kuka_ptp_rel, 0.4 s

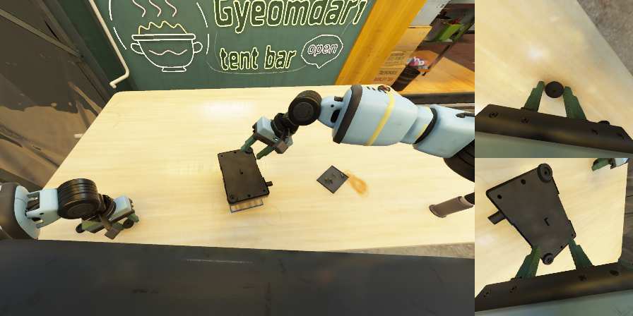R joints 110 34 -95 99 102 -53 59, 505 -33 172, 1 55 -84, 0 84 55, 54. L joints 63 82 -75 128 62 -68 86, 309 380 12, 0 0 -100, -58 82 0, 38. Torso joints 432. Base. Camera 174 3 574, 60 2 -80, 4 -100 0

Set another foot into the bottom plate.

R: PTP_REL {A1 -17.31, A2 11.44, A3 12.66, A4 8.00, A5 16.50, A6 13.98, A7 -22.22}
L: PTP_REL {A1 0.02, A2 0.16, A3 0.05, A4 0.08, A5 0.15, A6 0.19, A7 -0.11}
L: GRIP(30.9)
